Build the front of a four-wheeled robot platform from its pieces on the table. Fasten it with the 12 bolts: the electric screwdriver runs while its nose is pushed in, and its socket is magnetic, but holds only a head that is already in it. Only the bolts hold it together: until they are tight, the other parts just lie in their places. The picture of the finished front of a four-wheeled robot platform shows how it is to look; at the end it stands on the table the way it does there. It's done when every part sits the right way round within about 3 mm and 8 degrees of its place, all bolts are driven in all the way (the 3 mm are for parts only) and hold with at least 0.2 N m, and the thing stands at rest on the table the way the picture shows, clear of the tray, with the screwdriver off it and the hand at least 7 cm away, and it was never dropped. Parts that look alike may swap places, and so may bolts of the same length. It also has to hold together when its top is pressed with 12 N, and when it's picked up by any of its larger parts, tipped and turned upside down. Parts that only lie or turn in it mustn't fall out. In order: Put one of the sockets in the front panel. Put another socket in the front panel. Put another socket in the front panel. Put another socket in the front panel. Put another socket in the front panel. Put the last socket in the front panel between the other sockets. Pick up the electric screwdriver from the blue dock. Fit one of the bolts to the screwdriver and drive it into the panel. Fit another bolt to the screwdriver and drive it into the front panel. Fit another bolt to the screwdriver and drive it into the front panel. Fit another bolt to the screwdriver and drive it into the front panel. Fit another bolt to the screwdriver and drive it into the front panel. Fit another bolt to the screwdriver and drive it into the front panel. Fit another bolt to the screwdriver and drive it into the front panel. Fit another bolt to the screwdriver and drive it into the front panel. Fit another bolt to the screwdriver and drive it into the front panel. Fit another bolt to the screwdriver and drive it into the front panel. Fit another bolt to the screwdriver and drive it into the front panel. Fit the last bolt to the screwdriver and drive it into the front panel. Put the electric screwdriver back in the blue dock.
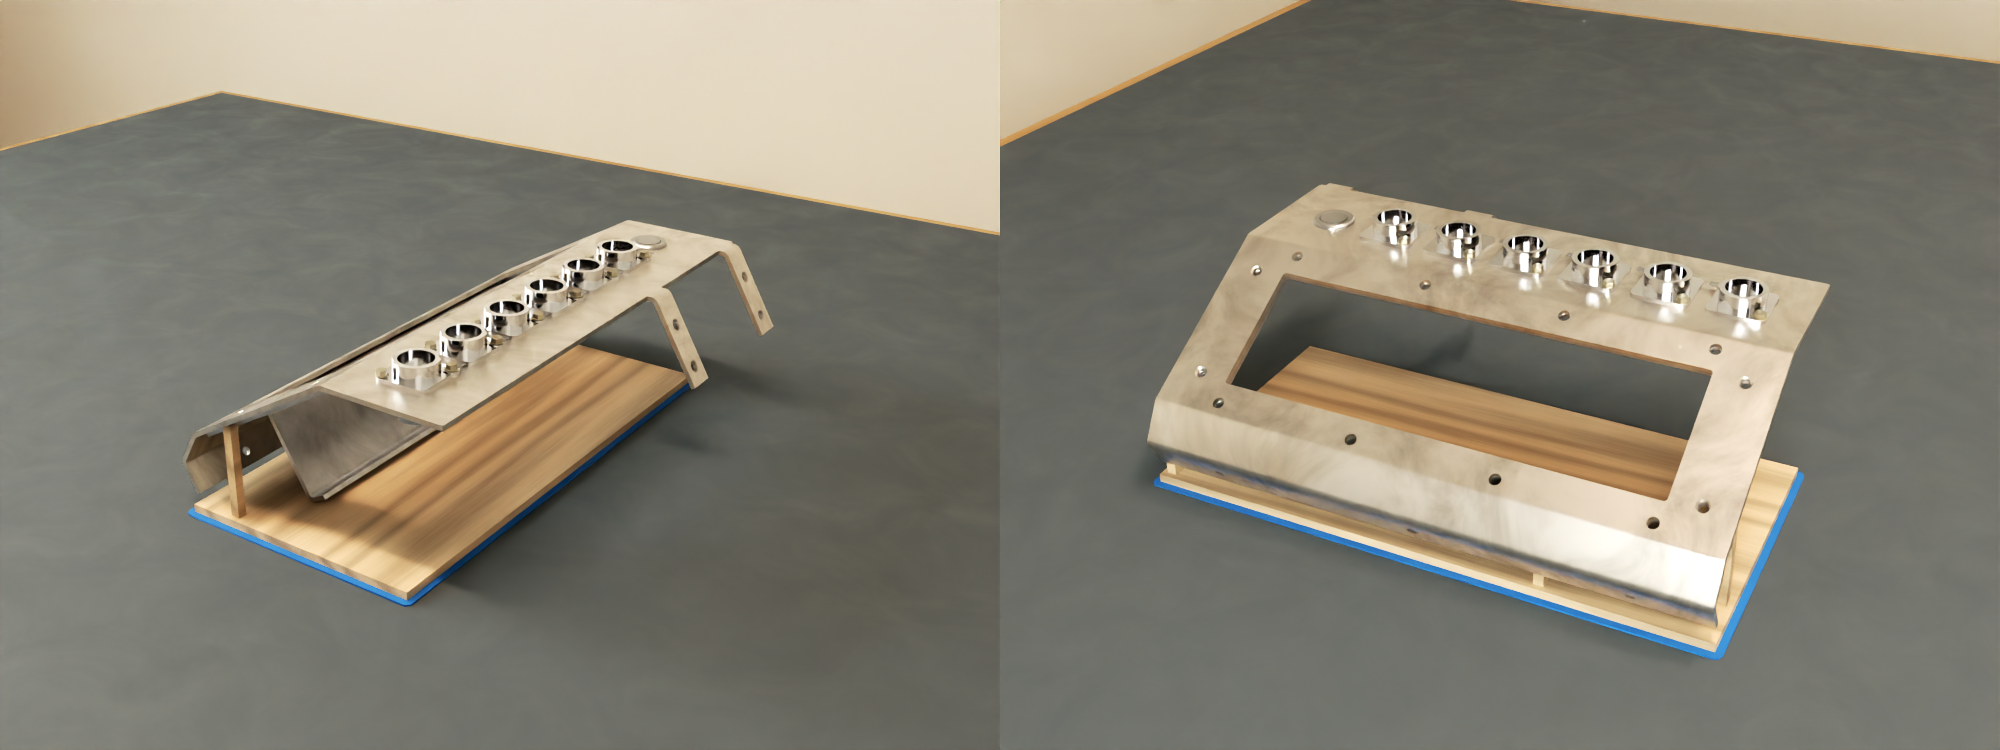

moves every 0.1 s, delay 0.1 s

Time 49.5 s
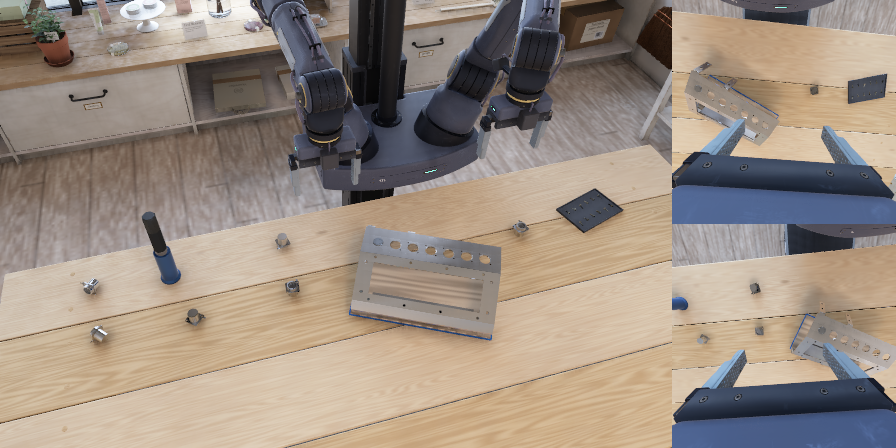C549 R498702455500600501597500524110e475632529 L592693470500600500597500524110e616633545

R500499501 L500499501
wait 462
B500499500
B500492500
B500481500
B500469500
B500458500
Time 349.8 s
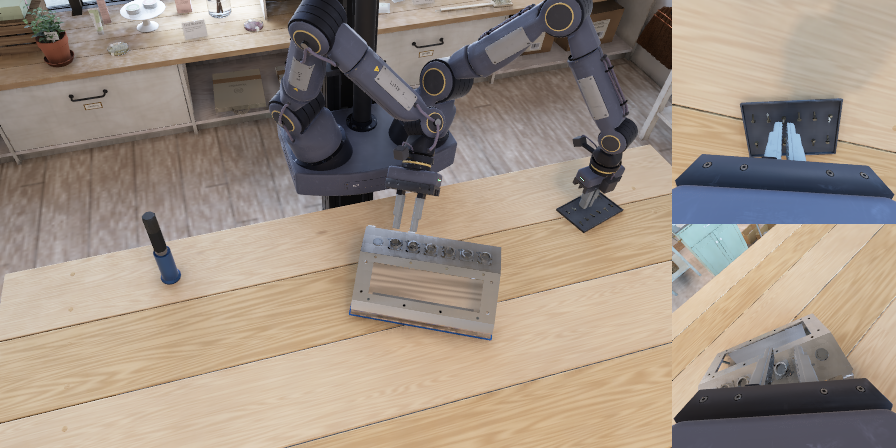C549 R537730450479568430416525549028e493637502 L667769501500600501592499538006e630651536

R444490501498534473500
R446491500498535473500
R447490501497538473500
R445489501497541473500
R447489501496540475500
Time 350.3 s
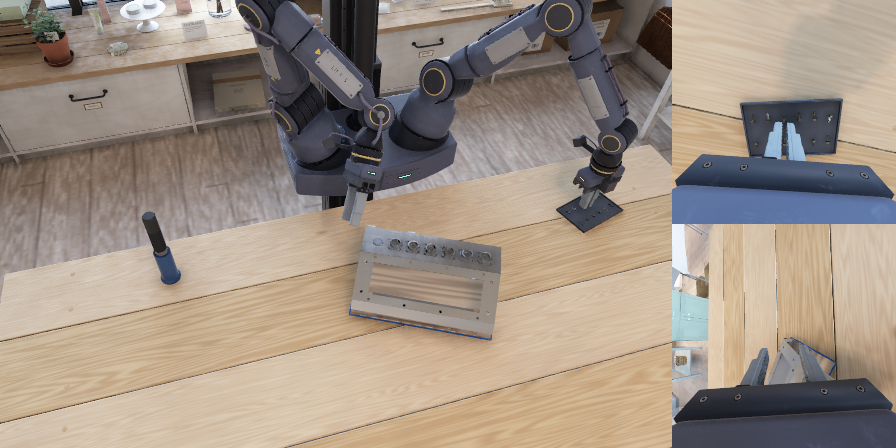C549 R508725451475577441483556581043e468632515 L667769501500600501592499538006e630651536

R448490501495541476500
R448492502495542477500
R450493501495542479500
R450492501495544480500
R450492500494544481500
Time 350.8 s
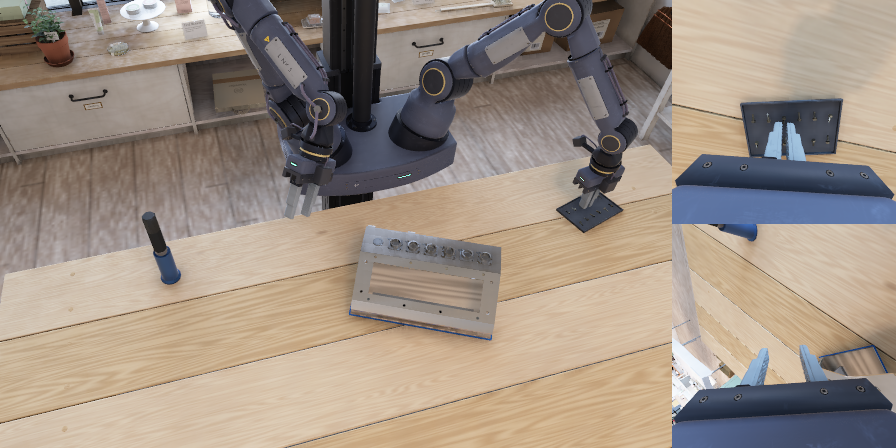C549 R480720452470584455566552554043e453632531 L667769501500600501592499538006e630651536

R448492501493545482500
R447491501493544484500
R446491502494544486500
R443491502493544487500
R444490502493542490500
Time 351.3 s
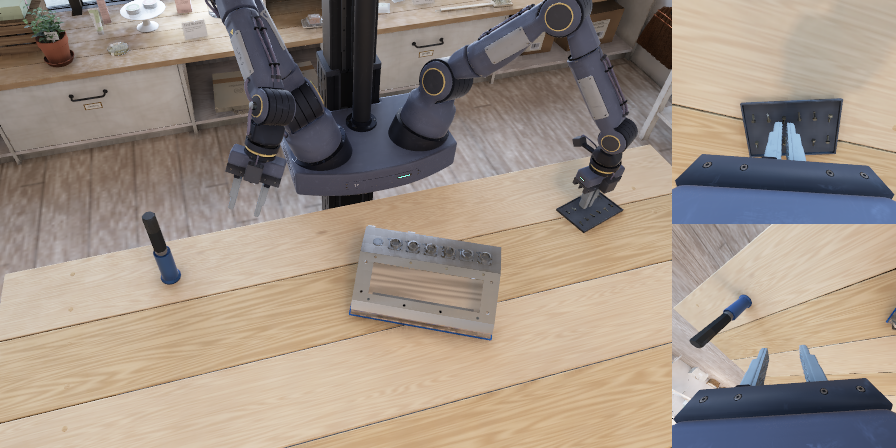C549 R452716453468590471594526476043e449633539 L667768501500600501592499538006e630651536

R443490502493540491500
R446493501494536493500
R448494502494533495500
R454496502495526496500
R460499502496521497500
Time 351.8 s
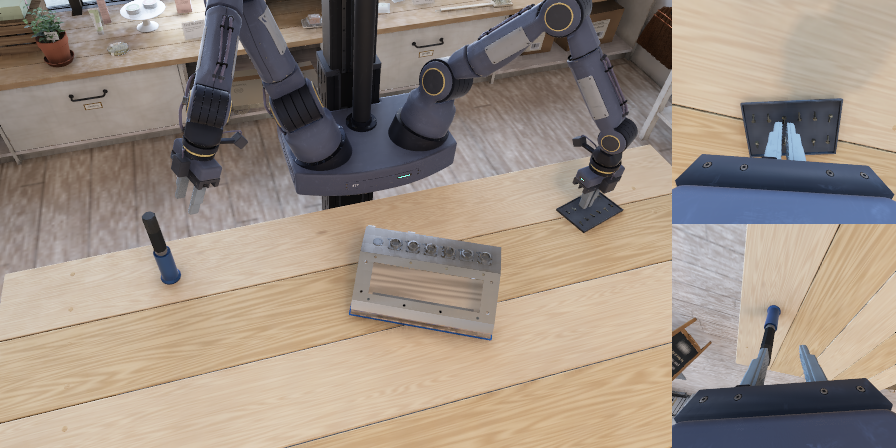C549 R423712454466593484556506418043e451633538 L667768501500600501592499538006e630651536

R469504501497514499500
R478507501498508500500
R489510501
R497509500
R500505501500500500500
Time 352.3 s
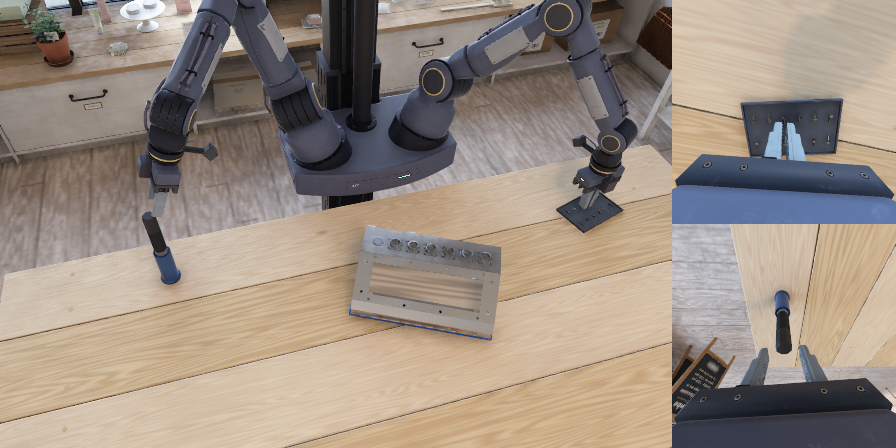C549 R408714455465593488535501406043e452633531 L667768501500600501592499538006e630651536

hold
hold
hold
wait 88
R499503500 L500500501
R497509499 L500502500500499500500
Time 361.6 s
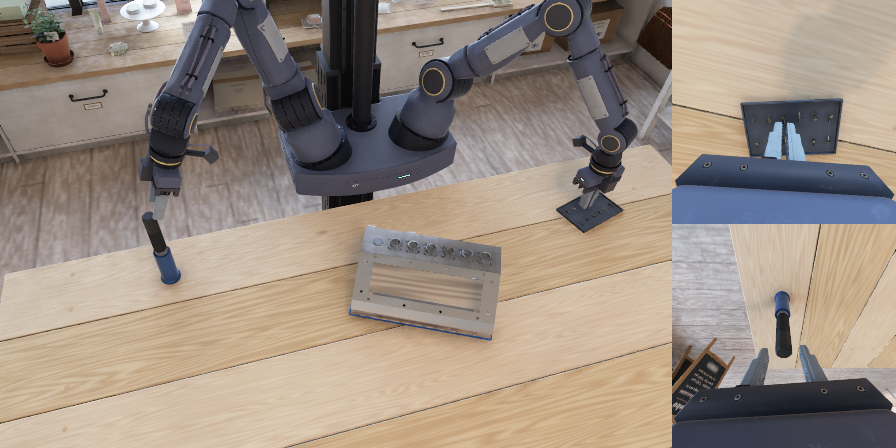C549 R408716455465593488535501406043e452633531 L667768501500600501592499538006e630651536

R494516499500501500500 L500504500500498501500
R492521499500502500500 L500504500
R491523499 L500503501499499500500
R491524499499501500500 L499503501
R492521498 L499503501
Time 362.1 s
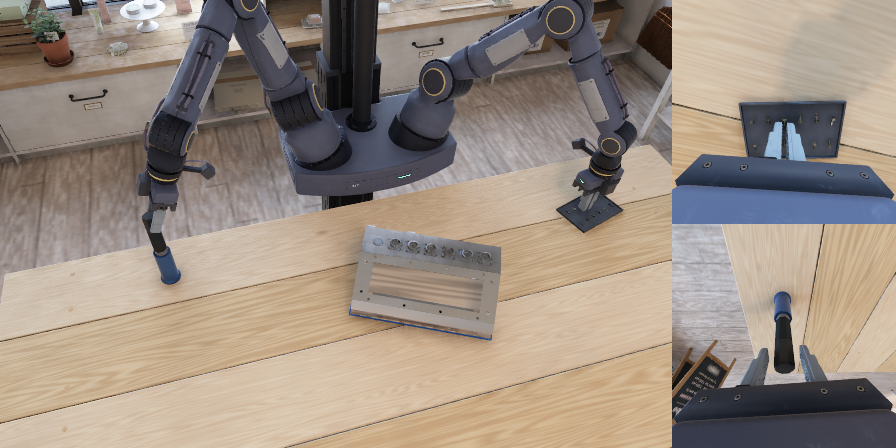C549 R405726453465593489533501406043e453633524 L667771501500600500591500541006e631653535

R493519498 L500503501
R494515499 L500503501
R495511500
R497506500500500500500
hold
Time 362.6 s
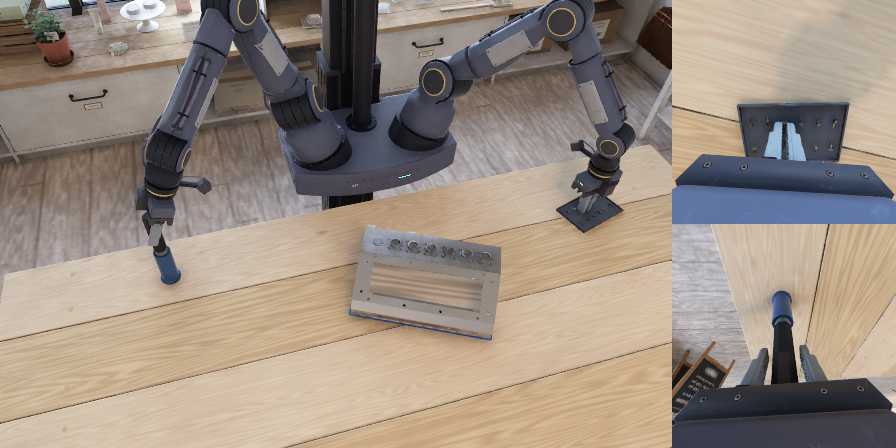C549 R401735453465593488533500406043e453635516 L667772501500600500591500541006e632653535

L500500501
R500499501500500500460 L500500501500500500494
R500500501500500500460
R500500501500500500460
hold
R499499501500500500469
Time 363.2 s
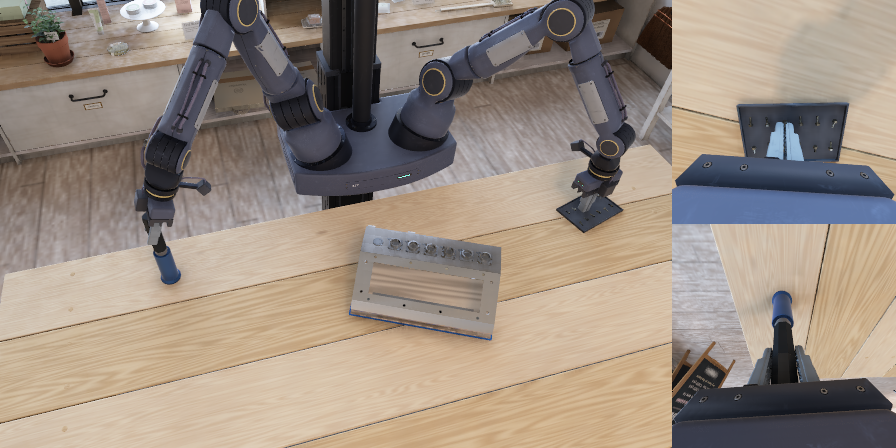C549 R401735452465593488533501405028e453636515 L667772501500600500591500541002e632653535

hold
hold
hold
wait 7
L499498501
L499497500
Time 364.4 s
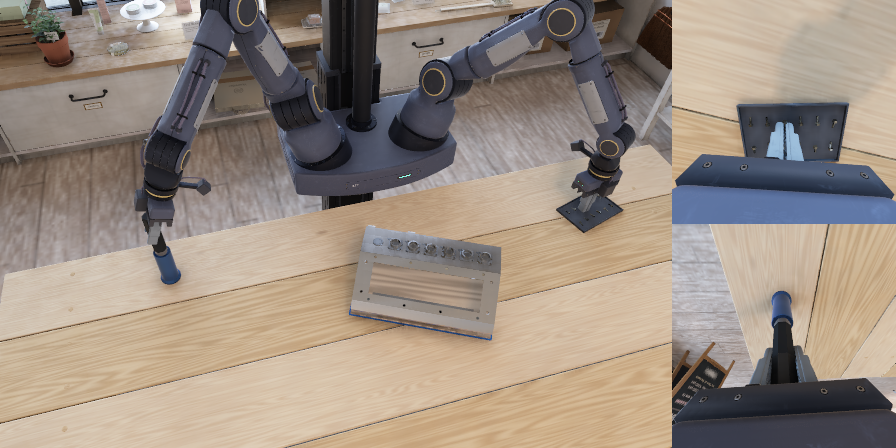C549 R401735452465593488533500405028e453636515 L667772501500600500591500541002e631653535

L500493500
L500490501
L500488501
L500488501
L500490500
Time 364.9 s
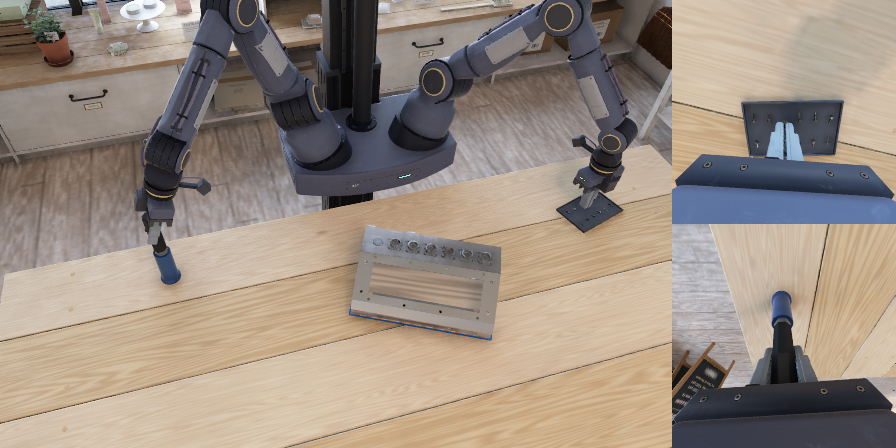C549 R401735452465593488533500405028e453636515 L667768501500600500591500541002e630651536

L500492500
hold
hold
hold
hold
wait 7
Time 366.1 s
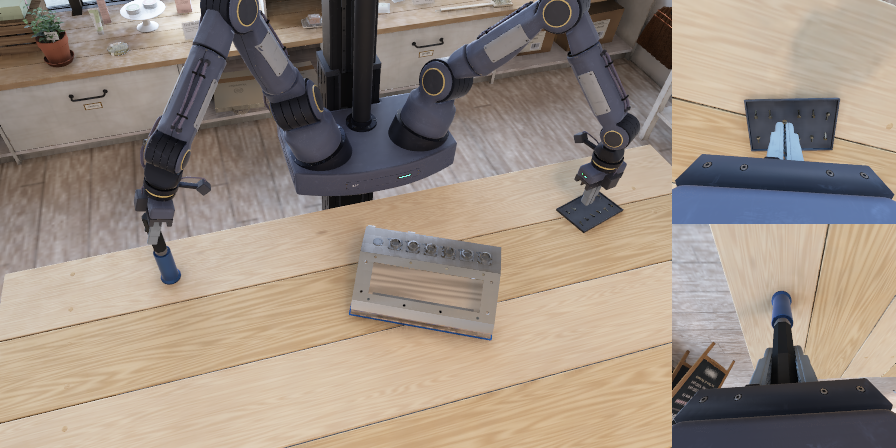C549 R401735452465593488533500405028e453636515 L667765501500600500591500541002e629650537

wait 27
R499496501 L500495501
R499489501 L500488501
R500478500 L494481498499498501500
R501466500 L482477494498494504500
R501456500 L468476490497489508500
R500449501 L456479487495484513500
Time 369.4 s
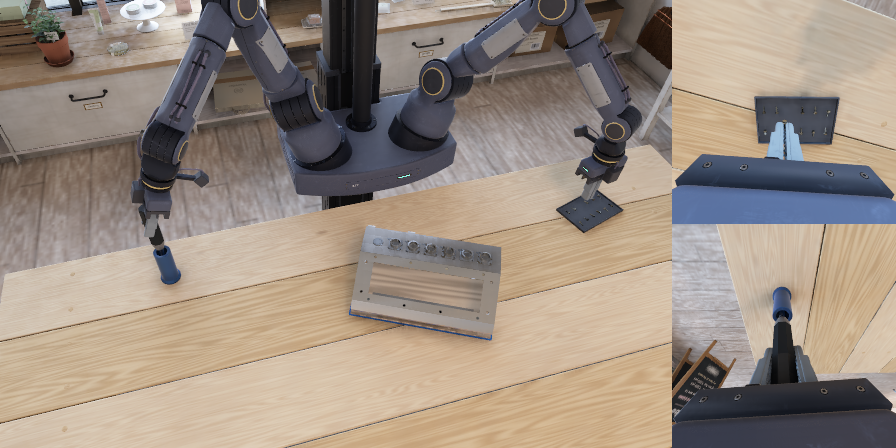C549 R401727452465593489533501405028e453634520 L664758499497600499590503544002e626646541

R504446500500499499500 L448482484494481516500
R512448500501497498500 L446485483494478519500
R524457499502493496500 L447488482496476522500
R540468498504487493500 L447489481497475525500
R552480497505482490500 L447490481498475527500
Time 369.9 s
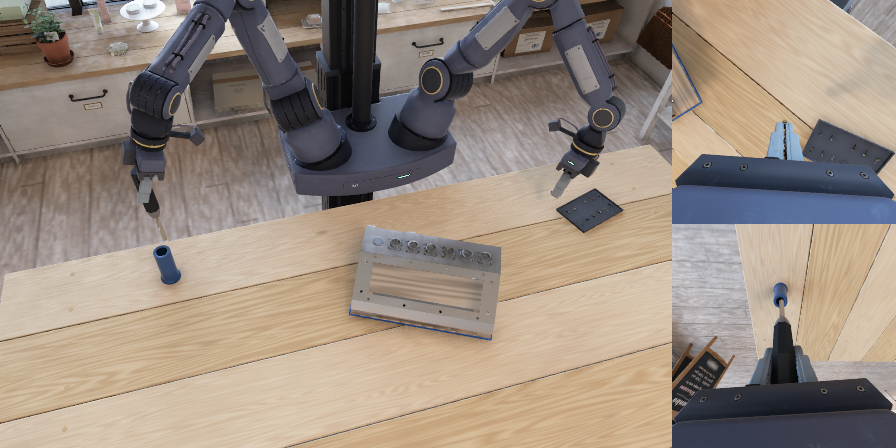C549 R407701452469594488538501407028e452633531 L637749491471594485562531572002e621641546

R558487496506478488500 L446489481500475529500
R558492495505476487500 L447489483502476530500
R561494495504473485500 L446488482504477532500
R559494496502472484500 L448488482506480532500
R559494495501472484500 L449489484507483531500
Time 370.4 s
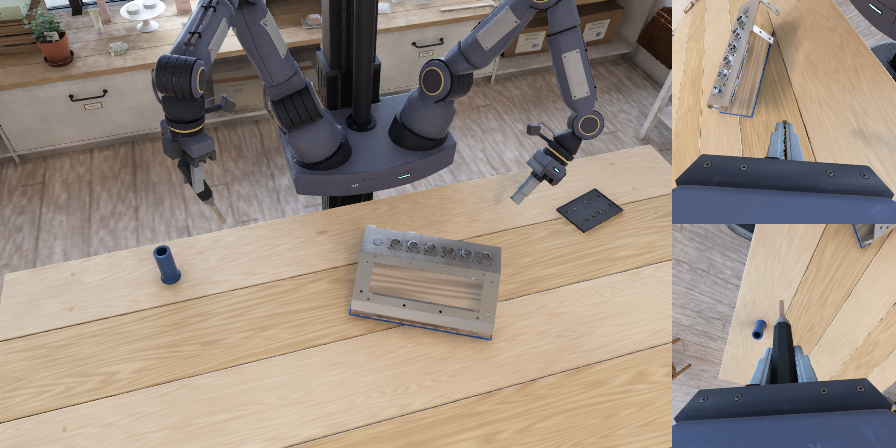C549 R436694449495599489572496430028e452632533 L608744482437570466503546589002e623642546

R561494495499470483500 L448489484508485531500
R560494496496471483500 L449490484508487529500
R561494498494471482500 L449490483508489527500
R560495501493472483500 L453490484507492524500
R560495503491473483500 L457491485506495521500
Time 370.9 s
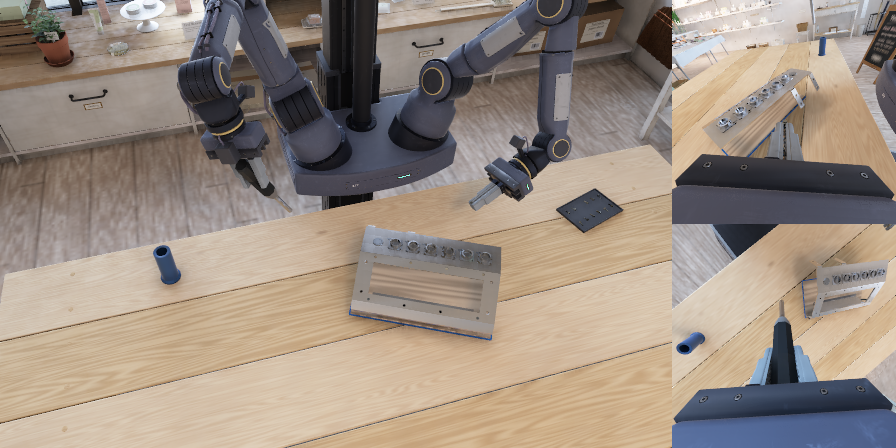C549 R468691446531595491592468477028e453633529 L581738473418536455460520589002e627649537

R561494505490475483500 L462493487505496516500
R561492506489476483500 L468494488504497511500
R559492507488478484500 L474496489502499506500
R559492508487480484500 L479496490
R558492509488483485500 L485497492
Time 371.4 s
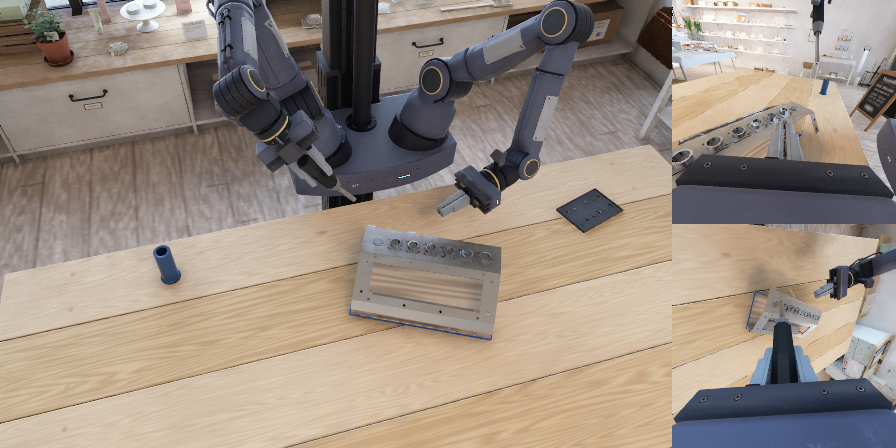C549 R499688447560580495578443526028e454632527 L562735466414519452452500587002e628655527

R552492509489486487500 L491498496
R548493509490488489500
R541495508492491491500
R534496506494494493500
R527496504495496495500
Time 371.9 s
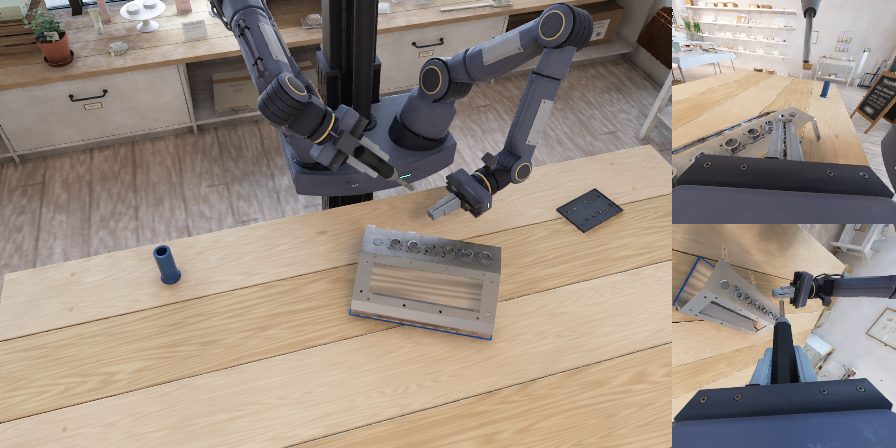C549 R527684451576565498555437556028e455632524 L557734463414518452452500588002e627656524

R519497503497497497500
R511498503499498498500 L499499500
R504498502
hold
hold
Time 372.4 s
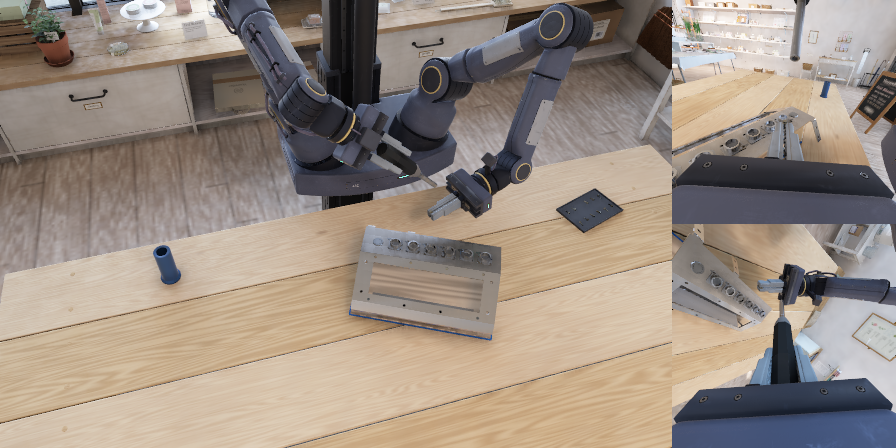C549 R536683452580561499548438561028e457632522 L557734463414518453452500588002e627656524

hold
L500500501
hold
R500499501
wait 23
R501499501499500501500
R505500503497501504500
R510502506494501509500
R516502510492501515500
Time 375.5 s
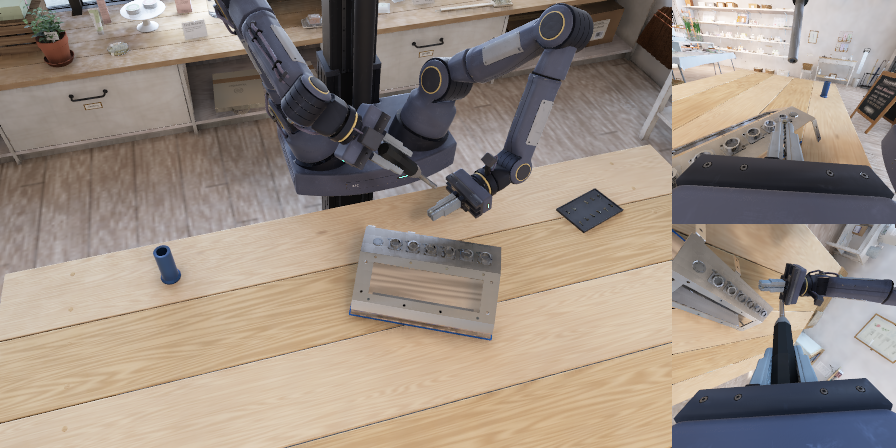C549 R537684452578563497551440562028e457632522 L557734463414518453452500588002e627656524

R522502511490501519500
R527502512488500522500
R529503512488500522500 L500499501
R527505510490500520500
R523507508492500517500
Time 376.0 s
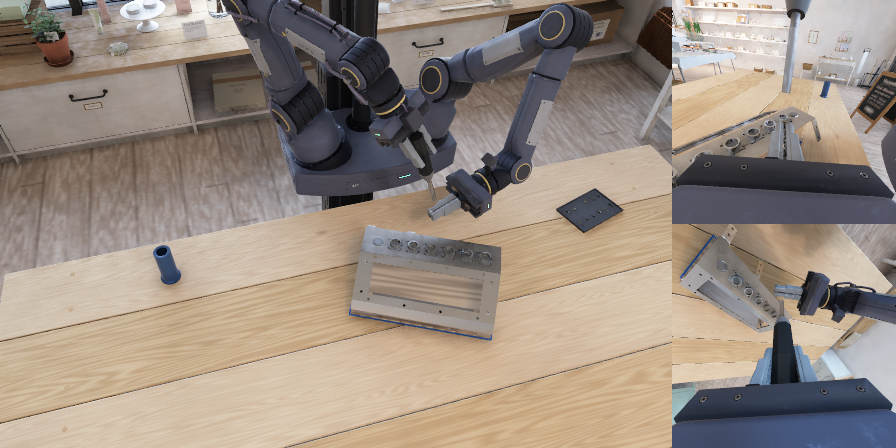C549 R549686457550585483567474570028e463631520 L557734463414518452452500588002e627656524

R518507506494500514500
R514507505496500510500e526498495
R510507504497500507500
R505505503498500504500
R502501502499500502500
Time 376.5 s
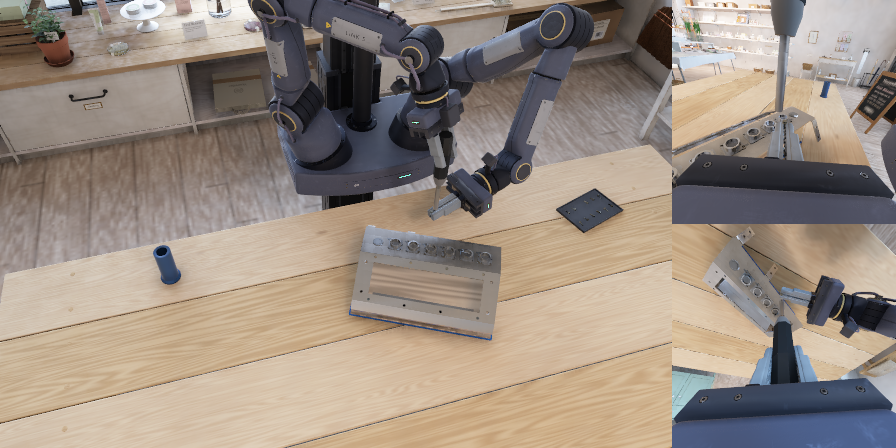C549 R559690459528592474570499571028e476630516 L557734463414518453452500588002e627656524

hold
R499499501
hold
hold
hold
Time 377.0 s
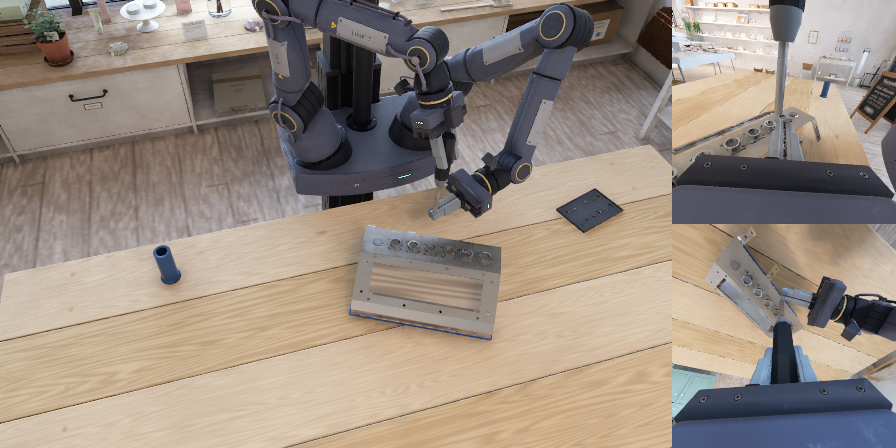C549 R560691459526593473570500571028e478630516 L557734463414518453452500588002e627656524

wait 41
R499499502
R498501503
R497503505
R496504505
R496503504
R497502503
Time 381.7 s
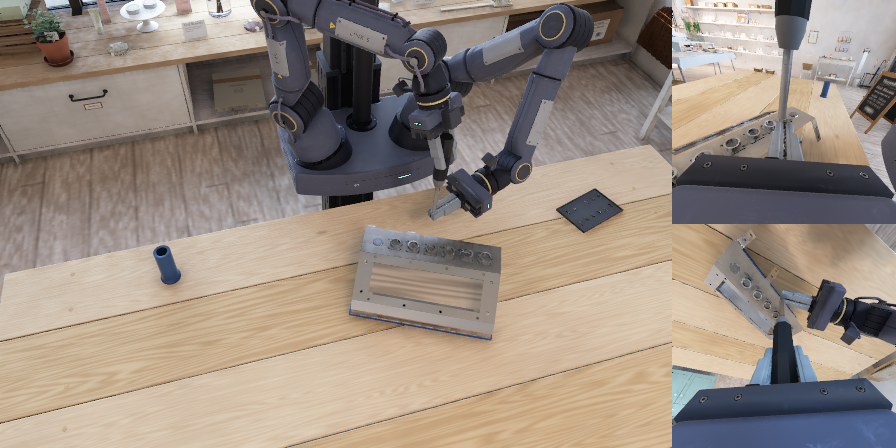C549 R559693461526593473570500571028e477630516 L557734463414518453452500588002e627656524

R498501502
R500500502
R500500501
R499500502
hold
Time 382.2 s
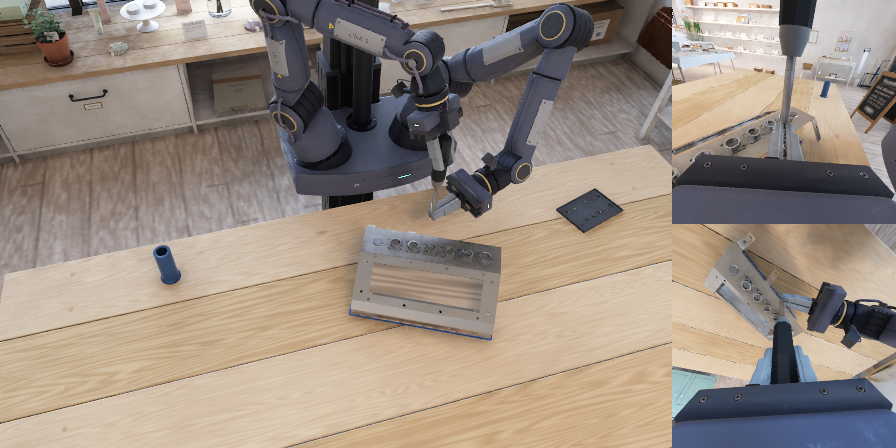C549 R559694461526593473570500571028e476630517 L557734463414518453452500588002e627656524

R498500502
R498500502
L499498501500500501500
R499500501
R500501501
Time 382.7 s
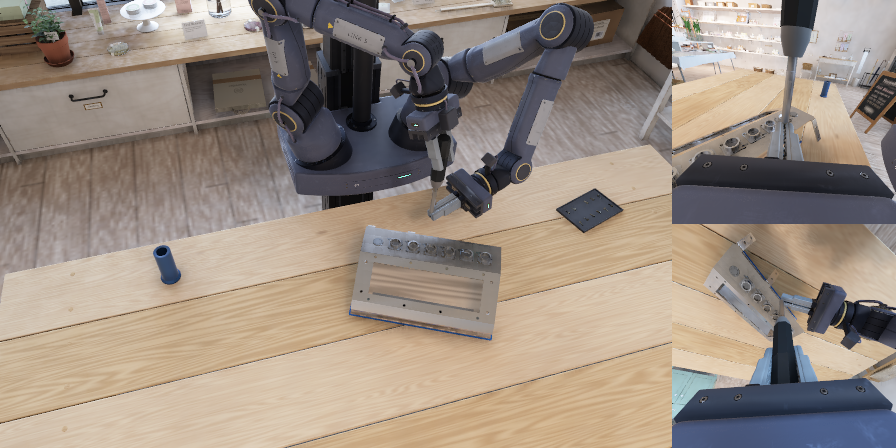C549 R558694462527593473570500571028e476630517 L557734463414518453452500588002e627656524

hold
hold
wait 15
R499500500
R499498500
L500498501499498500500
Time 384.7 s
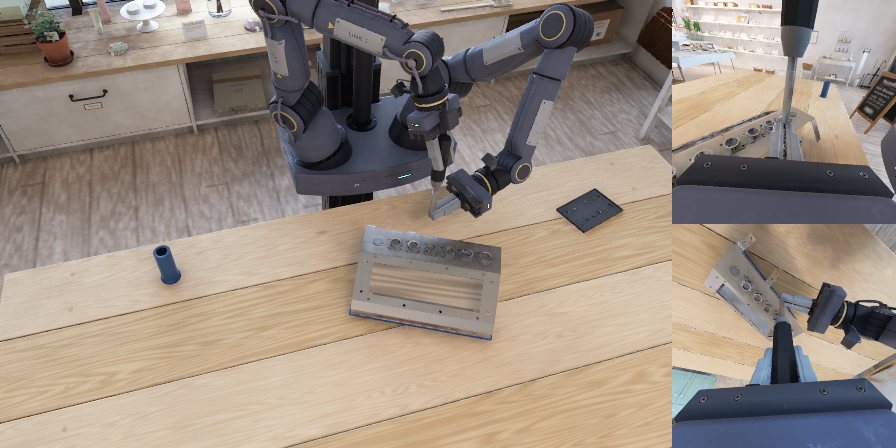C549 R559694462526593473570501571028e476630517 L557734463414518453452499588002e627656524

R500498500 L500499501499496500500
R500498500 L500499501500494500500
L500500501500494500500
L500500501500495500500
R499500501
